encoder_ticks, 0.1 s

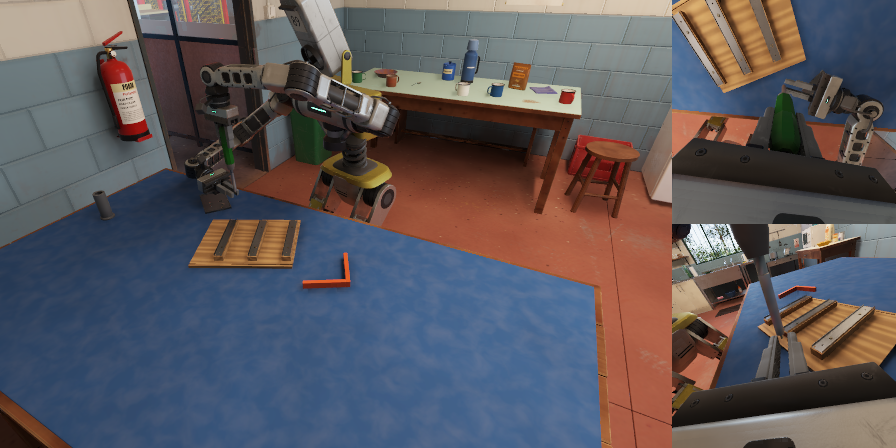R joints 30 46 -41 85 -47 77 -92, 408 -132 96, -16 97 -18, 99 16 0, 12. L joints 121 -11 -103 65 -54 87 81, 406 -121 281, 0 1 -100, 17 -99 -1, 28. Torso joints 356. Base. Camera 977 959 734, -59 -60 -55, -71 70 -1
2390,2573,1585,3011,1517,2918,997,12,3423,1919,873,2783,1431,3040,2974,28,356,0,0,2048

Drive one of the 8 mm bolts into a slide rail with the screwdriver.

2400,2590,1591,2993,1521,2951,990,12,3424,1919,873,2783,1431,3041,2974,0,357,0,0,2048
